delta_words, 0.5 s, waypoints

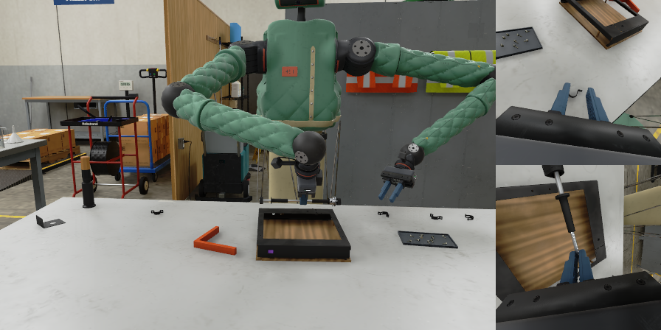R 163 350 1136, 2 83 55, 5 -55 83, 6. L 492 413 1363, -57 64 -51, -67 0 75, 31. Camera 475, 0 21 98, 100 0 0

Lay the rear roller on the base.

R right 2 down 50 near 6 tipaway 21 tipright 1 close 6 L down 1 near 1
